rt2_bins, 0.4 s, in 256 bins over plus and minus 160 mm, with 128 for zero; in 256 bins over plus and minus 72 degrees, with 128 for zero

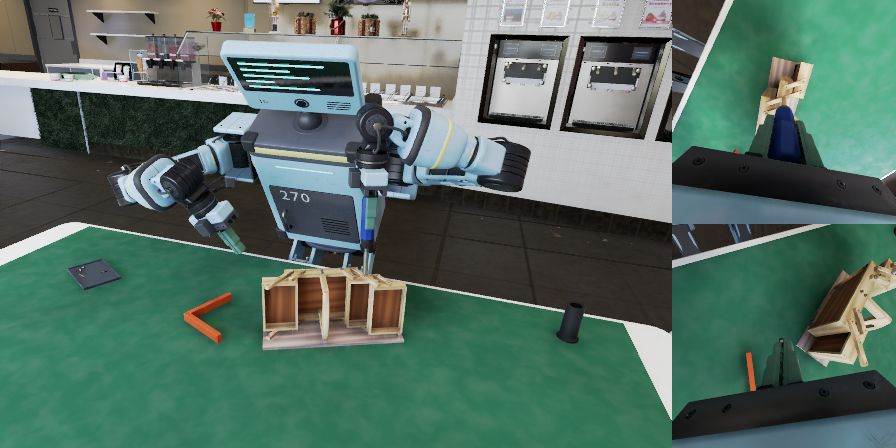R 429 -67 924, -28 46 -84, 29 88 38, 2. L 413 244 1037, 0 1 -100, 91 42 0, 28. Base. Camera 1278 437 1386, -89 -27 -38, -31 95 3

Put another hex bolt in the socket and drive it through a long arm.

0 129 198 139 120 154 93 255 128 129 127 128 128 128 254 128 128 128
